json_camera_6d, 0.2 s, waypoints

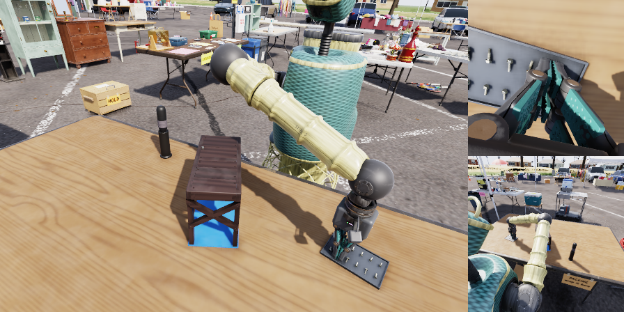R 282 244 664, -4 84 54, -76 -37 53, 1. Base. Camera 564, 5 -85 -53
{"arm": {"position": [0.282, 0.244, 0.664], "rotation": [-0.649, 0.388, -0.654, -0.759, -0.375, 0.532], "gripper": 0.001}, "base": [0.000, 0.000, 0.000]}

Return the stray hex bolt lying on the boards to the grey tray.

{"arm": {"position": [0.282, 0.244, 0.664], "rotation": [-0.649, 0.389, -0.654, -0.760, -0.374, 0.531], "gripper": 0.016}, "base": [0.000, 0.000, 0.000]}
